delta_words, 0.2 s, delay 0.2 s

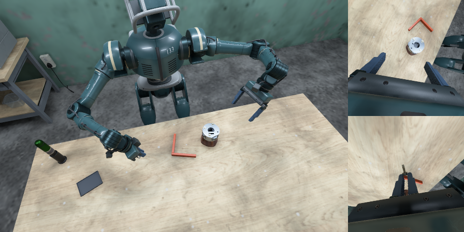R -195 779 366, 36 92 13, -55 10 83, 10. L 276 638 499, -44 87 -23, -46 0 89, 104. Base. Camera 907, -4 80 60, 100 5 0

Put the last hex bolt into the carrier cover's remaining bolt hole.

R right 90 up 23 away 35 tipaway 5 cw 4 tipright 8 close 10 L right 0 B500500500
